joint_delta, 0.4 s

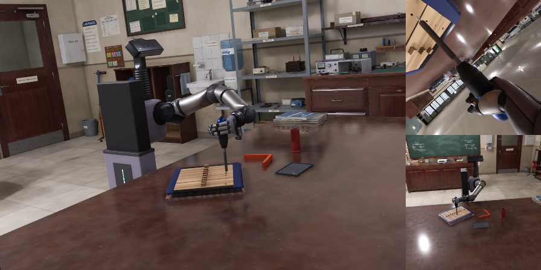R joints -20 114 61 59 -47 -61 20, -251 -627 209, -74 67 -8, -67 -74 -1, 0, tips 12 50 97, 17 40 99, 4 30 99, -9 39 95. Torso joints 603. Base. Camera -1496 -1586 526, 76 61 -20, 60 -79 -11

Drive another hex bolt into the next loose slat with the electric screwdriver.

R498497500512498511513500t508511495i499496499m500498499r500499500 B500500500
